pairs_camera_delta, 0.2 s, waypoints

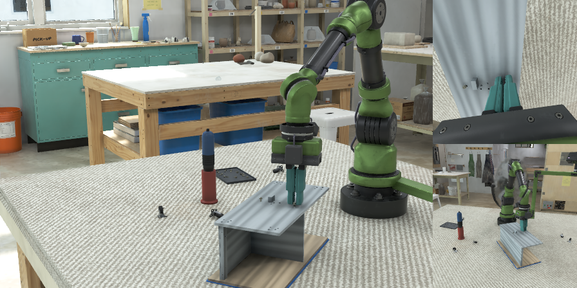R 162 110 1265, -1 99 17, 96 5 -29, 6. Camera 540, -2 -97 -23

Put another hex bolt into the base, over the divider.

position x=+1 y=+1 z=+1 rotation rx=+0.1 ry=-0.2 rz=+0.4 grip=-6
